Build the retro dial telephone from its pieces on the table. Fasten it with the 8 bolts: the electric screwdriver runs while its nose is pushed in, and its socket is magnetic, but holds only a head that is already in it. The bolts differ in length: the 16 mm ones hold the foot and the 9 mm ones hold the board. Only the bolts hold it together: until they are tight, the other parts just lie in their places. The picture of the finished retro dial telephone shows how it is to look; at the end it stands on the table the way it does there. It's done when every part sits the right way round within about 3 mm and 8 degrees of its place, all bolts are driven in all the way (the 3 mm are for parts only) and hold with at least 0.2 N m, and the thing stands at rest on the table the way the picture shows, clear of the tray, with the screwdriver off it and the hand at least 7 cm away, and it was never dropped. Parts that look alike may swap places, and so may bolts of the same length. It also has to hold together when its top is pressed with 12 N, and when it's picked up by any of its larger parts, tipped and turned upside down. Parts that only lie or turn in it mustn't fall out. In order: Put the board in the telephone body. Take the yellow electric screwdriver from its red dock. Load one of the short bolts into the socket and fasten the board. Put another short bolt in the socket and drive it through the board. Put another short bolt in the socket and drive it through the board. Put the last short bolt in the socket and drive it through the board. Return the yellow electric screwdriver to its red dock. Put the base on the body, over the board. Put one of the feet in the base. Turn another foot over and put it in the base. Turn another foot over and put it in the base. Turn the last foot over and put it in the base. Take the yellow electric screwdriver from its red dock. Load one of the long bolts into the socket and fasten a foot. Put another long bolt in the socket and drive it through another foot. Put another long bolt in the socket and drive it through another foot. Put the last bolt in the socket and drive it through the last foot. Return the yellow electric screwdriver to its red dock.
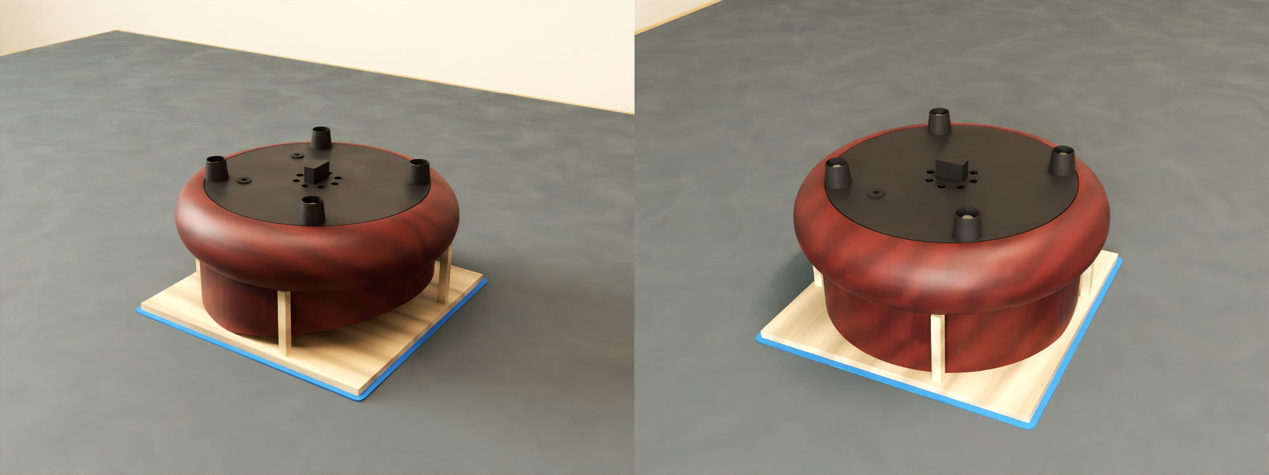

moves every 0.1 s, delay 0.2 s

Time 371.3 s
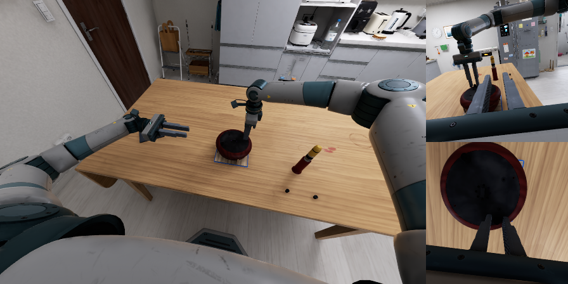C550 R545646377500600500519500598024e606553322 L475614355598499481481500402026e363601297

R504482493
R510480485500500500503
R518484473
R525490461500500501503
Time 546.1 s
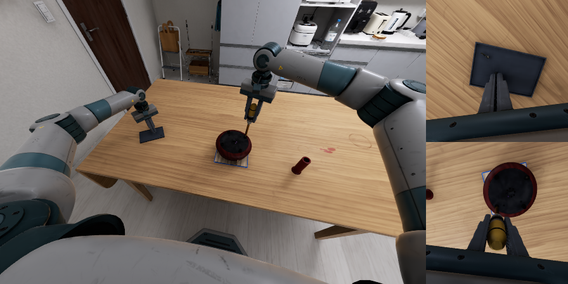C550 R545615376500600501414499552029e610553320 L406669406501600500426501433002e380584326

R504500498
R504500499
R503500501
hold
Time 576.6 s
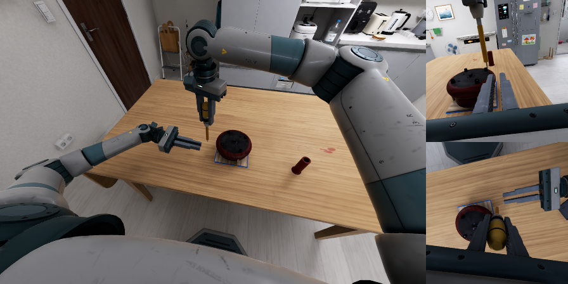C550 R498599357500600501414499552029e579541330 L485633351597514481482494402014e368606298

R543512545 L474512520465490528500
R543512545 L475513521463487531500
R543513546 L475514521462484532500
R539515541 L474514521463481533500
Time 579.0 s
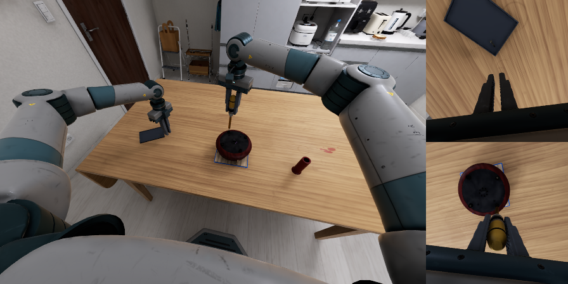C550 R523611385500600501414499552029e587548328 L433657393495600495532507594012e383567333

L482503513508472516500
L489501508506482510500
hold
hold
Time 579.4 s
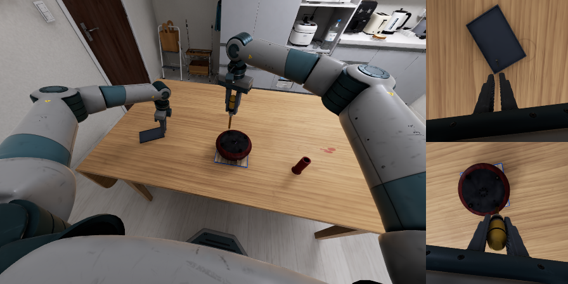C551 R523611385500600501414499552029e587548328 L426659398477597498497502600012e389567337

hold
hold
hold
hold
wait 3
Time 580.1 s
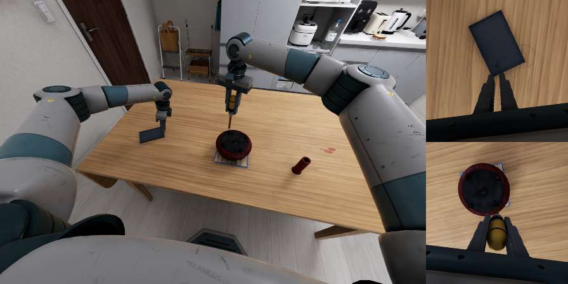C551 R523611385500600501414499552029e587548328 L425659399475597498494500600012e390567337

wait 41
R501500498 L498500499
R501502498 L494502498
R501504498 L485507498500499500500
R501506499 L477511497
R501506499 L473516497
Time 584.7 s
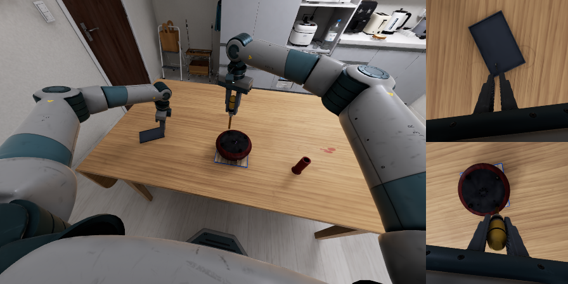C551 R523612385500600501414499552029e587549328 L424660399475597498494500600012e389568337

R500505499 L474518497
R500504498 L480517498
R501503498 L489515498
R501502498 L495511499
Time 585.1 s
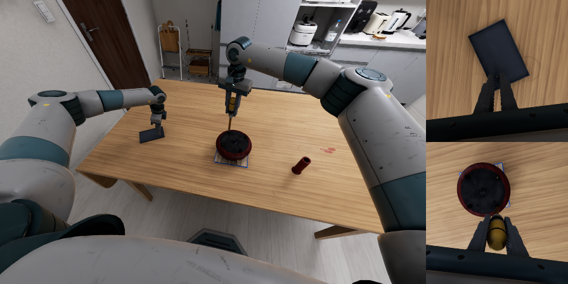C550 R523614385500600501414499552029e588550328 L416666398475597498493500600012e386570334

L499506499
L500503499
hold
hold
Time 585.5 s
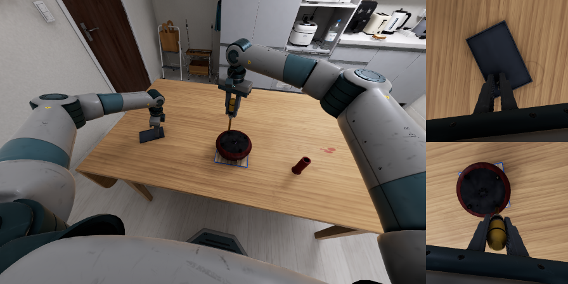C551 R523615385500600501414499552029e588551328 L414669398475597498493500600012e386572334

L501499499500500501488
hold
hold
hold
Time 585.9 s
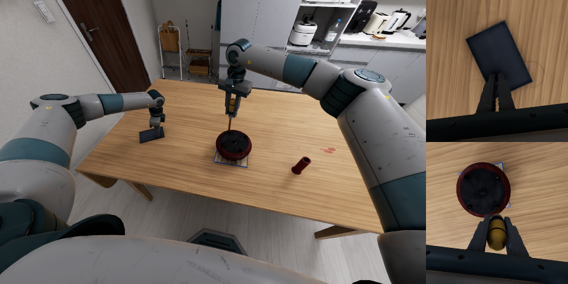C550 R523615385500600501414499552029e588551328 L414669398475597498493500600006e386572334

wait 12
R501499499 L500497499
L499494499e502496502
L496492500
R501499499 L493491502
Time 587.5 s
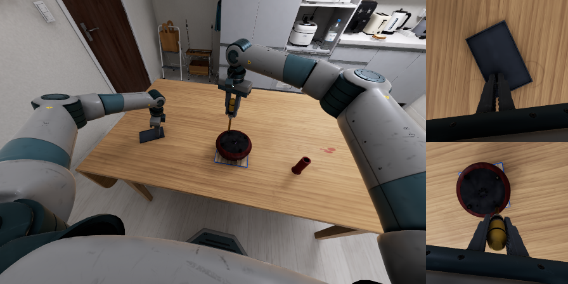C550 R523615385500600501414499552029e588551328 L414669398474597498493500600006e386571334

R501500498 L491495502
R501501498 L492501502
R501502498 L495504501
L498505500
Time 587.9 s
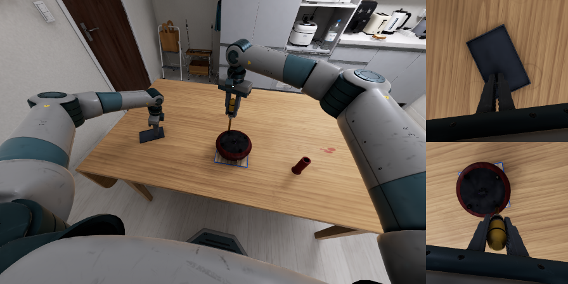C550 R523616385500600501414499552029e588551328 L412667399475597498493500600006e385570334

R501501499
L500501499500500500514
L500499499500500500504
R500499498
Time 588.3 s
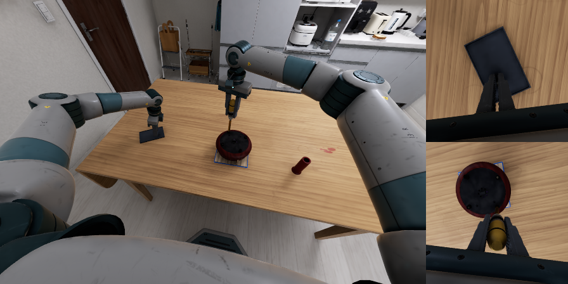C551 R524617385500600501414499552029e588552328 L411669400474597498493500600006e385571334

hold
hold
hold
hold
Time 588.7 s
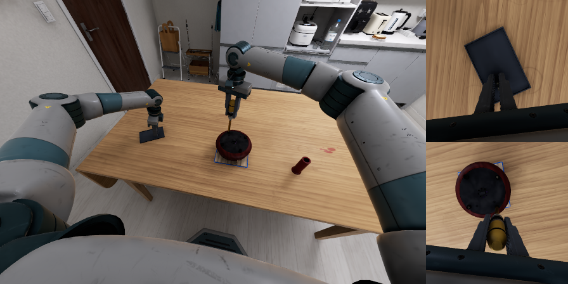C550 R523617386500600501414499552029e588552328 L411669400475597498493501600010e386571334

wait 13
L502499499501500498500
L504498499501500496500
L508498499501500491500
L513498499501500486500
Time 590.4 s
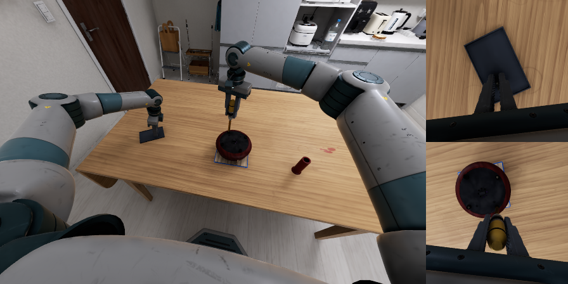C550 R523617385500600501414499552029e588552328 L411669400476597498493500600010e385571333

L515499500501500483500
L516500500501500483500
L513501500501500486500
L509500500501500490500
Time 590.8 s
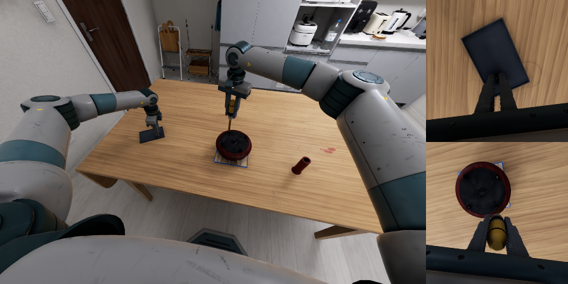C550 R523617385500600502414499552029e588552328 L415669400492600499493500600010e381572330

L506500499
hold
hold
L501499499500500499497
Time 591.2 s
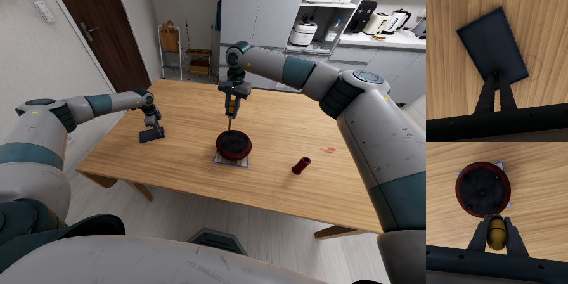C550 R523617385500600501414499552029e588552328 L418670400500600500493500600010e379573329

L500499499
hold
hold
L499498499
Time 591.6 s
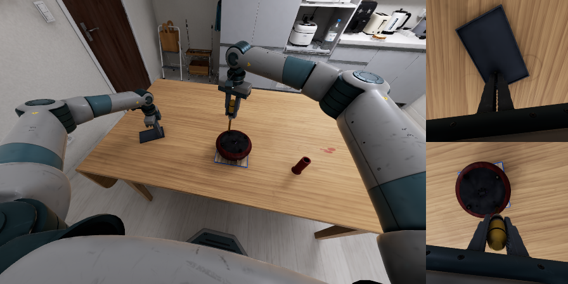C550 R523617385500600501414499552029e588552328 L418670400501600500493500600004e379573329

L498498499
L497498498500500501495
L497498498
hold
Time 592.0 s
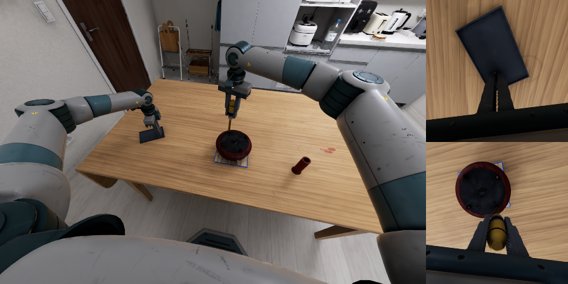C550 R523617385500600501414499552029e588552328 L417670400501600500493501600003e379573329

hold
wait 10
R501500499
R501502499
R501503499
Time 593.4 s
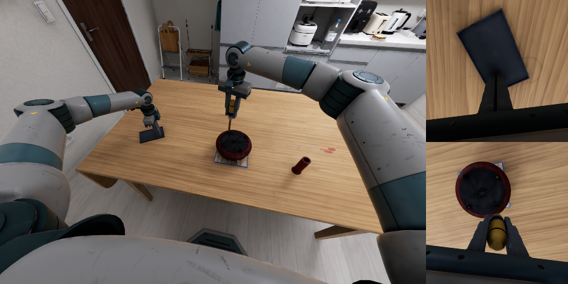C550 R523617385500600501414499552029e588552328 L416670400500600499493501600002e379573328

R501504498
R501505498
hold
R501504499
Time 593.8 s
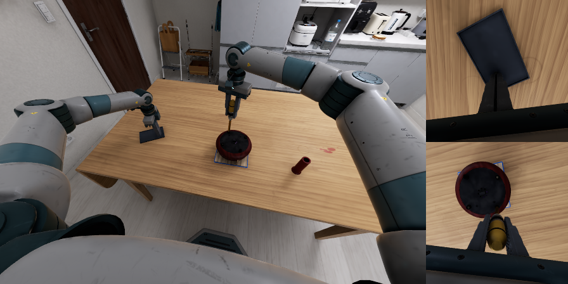C550 R523617386500600501414499552029e588552328 L416670400500600500493500600002e379573329

R501504499
hold
R501505498
hold
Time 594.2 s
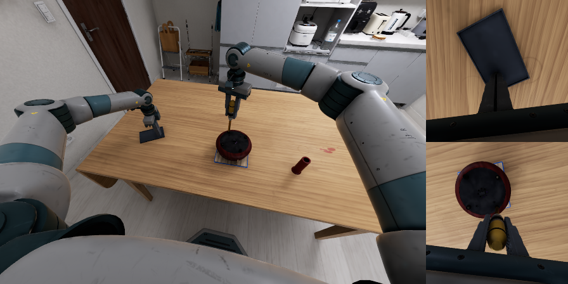C550 R523618386500600501414499552029e588552329 L416670400500600500493500600002e379573329

hold
R501504499
R501505499
hold
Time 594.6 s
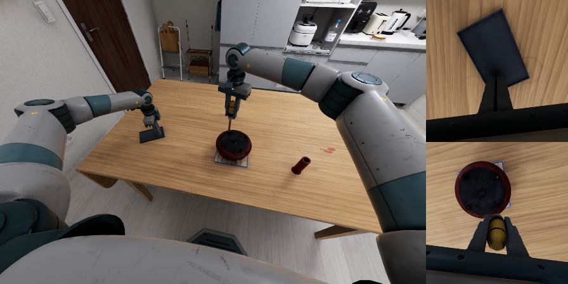C550 R523618386500600502414499552029e588553328 L416670400500600500493500600002e379573329

hold
hold
hold
hold
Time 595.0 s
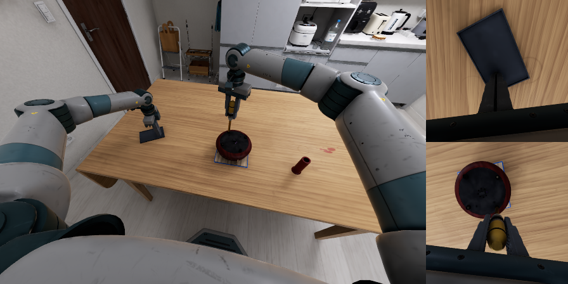C550 R523618386500600501414499552029e588553329 L416670400500600500493500600002e379573329

R501505498
hold
hold
hold
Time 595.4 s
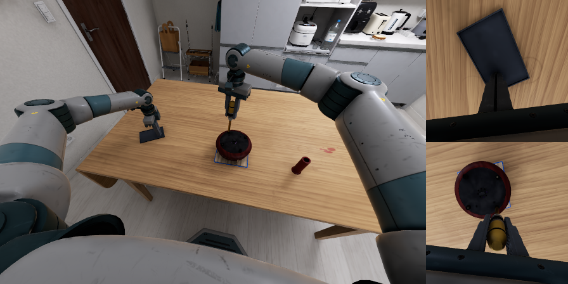C550 R523619386500600501414499552029e588553329 L416670400500600500493500600002e379573329

hold
R501505499
hold
hold
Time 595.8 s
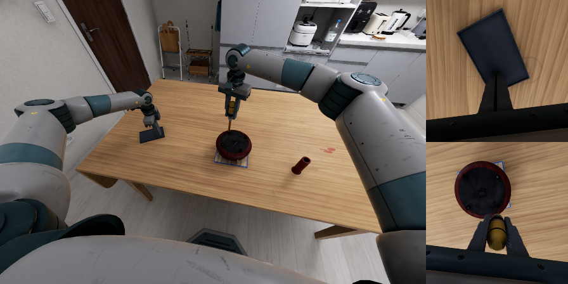C550 R523619386500600501414499552029e588553329 L416670400500600500493500600002e379573329

R501505498
hold
hold
R501505499
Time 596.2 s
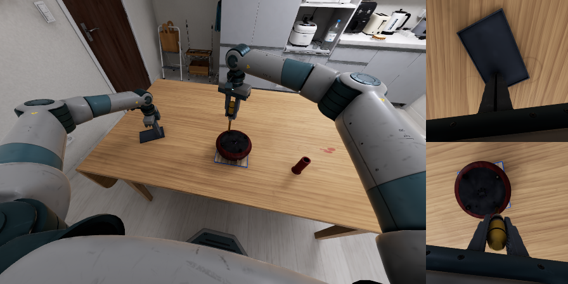C550 R523619386500600501414499552029e588553329 L416670400500600500493500600002e379573329

hold
hold
hold
hold
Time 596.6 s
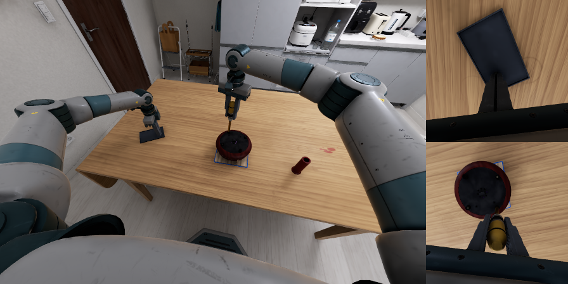C550 R523619386500600501414499552029e587553329 L416669400500600500493500600002e379573329

R501505498500500500500
hold
hold
hold
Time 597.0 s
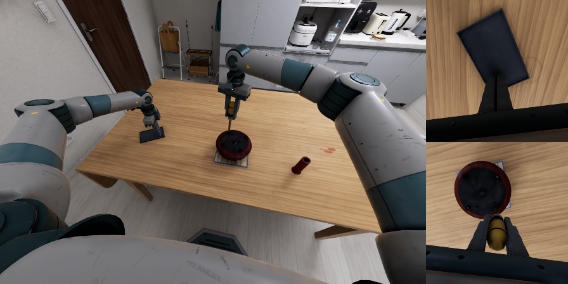C550 R523619386500600501414500552029e587553329 L416670400500600500493500600002e379573329

hold
hold
R501505499
hold
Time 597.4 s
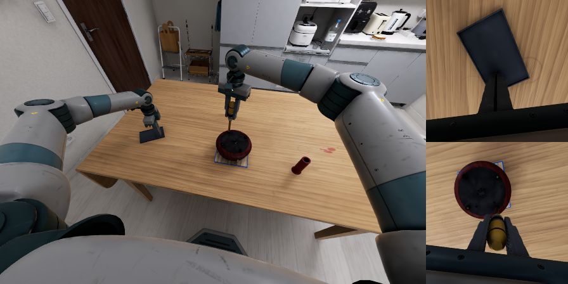C550 R523619386500600501414500552029e587553329 L416670400500600500493500600002e379573329

hold
hold
R501505498
hold
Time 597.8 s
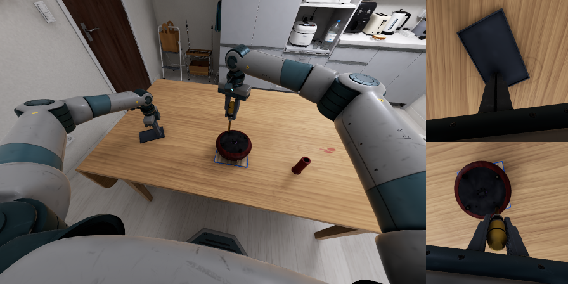C550 R523620386500600501414500552029e587553329 L416669400500600500493500600002e379573329

hold
hold
hold
R502505499
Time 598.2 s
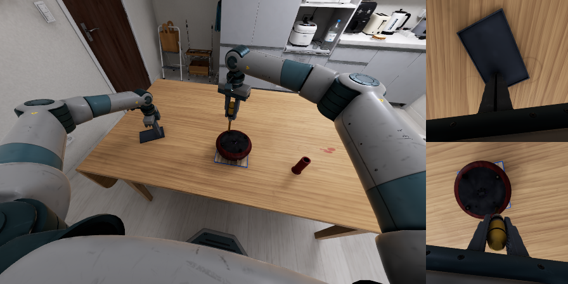C550 R523620386500600501414500551029e587553329 L416670400500600500493500600002e379573329

hold
hold
R501505498
hold
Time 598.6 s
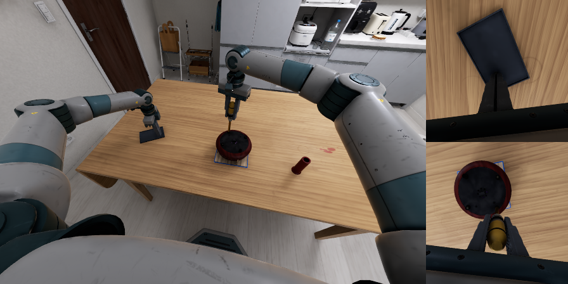C550 R523620386500600501414499552029e587554329 L416669400500600500493500600002e379573329

hold
hold
hold
hold
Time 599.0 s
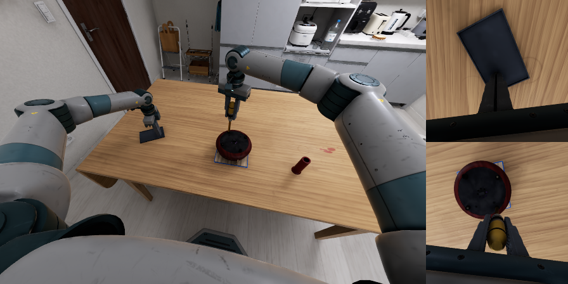C550 R523620386500600501414499552029e587554329 L416669400500600500493500600002e379573329

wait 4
Re498501501
Le503500502
hold
hold
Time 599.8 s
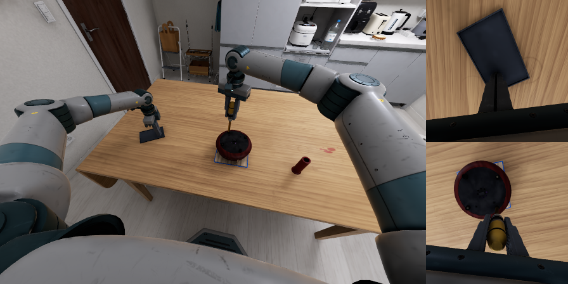C550 R523619386500600501414499552029e587552329 L416669400500600500493500600002e379573329

hold
hold
hold
hold
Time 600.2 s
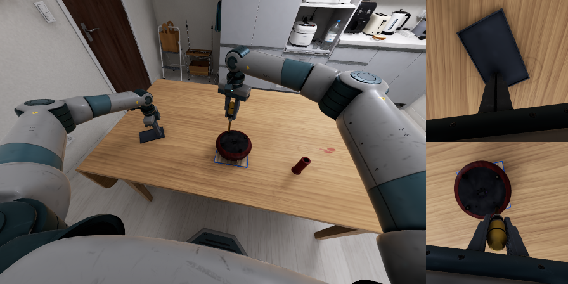C550 R523620386500600501414499552029e587552329 L416670400500600500493500600002e379573329

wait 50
R501503498 L501496499
R501501498 L501493499
R501495498 L503486498500502499500
R501489498 L506481496500506497500
R499482496 L514480491500516493500
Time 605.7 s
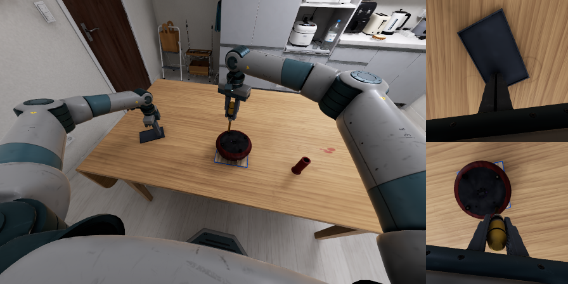C550 R523619386500600501414500552029e587552328 L417668400500600500493500600002e379572329

R496475494 L522481485500526488500
R489468485 L529483479501535484500
R481468477 L533485476502541482500
R473471467 L537486475504544480500
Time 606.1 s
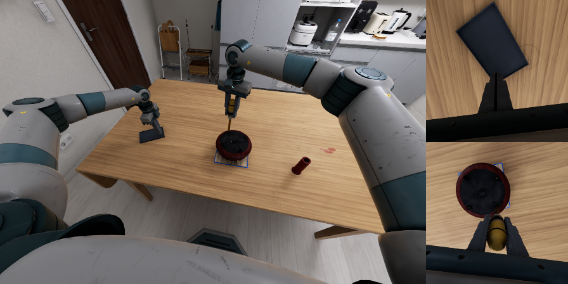C551 R522613384500600501414499552029e587548328 L422662397510599499516500599002e375570325

R467473461 L538487475506545479500
R463474457 L538486474509545478500
R461475455 L538485473511544477500
R460474455 L537485473514543477500
